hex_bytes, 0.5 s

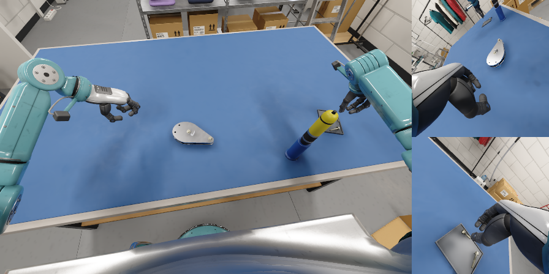R 531 472 418, 0 100 0, 100 0 9, 15, tips 15 31 124, 21 62 125, 4 62 125. L -264 433 346, 0 100 0, -88 0 -48, 9, tips 17 -30 107, 18 -64 108, 7 -44 74. Base. Head -8 58. Camera 1296, 0 85 53, 100 0 0

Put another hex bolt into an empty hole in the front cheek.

86C7EC8A77FF80081DD50800800800800800800800800800800800800800800800E78800800800800800800800800800800800800800800
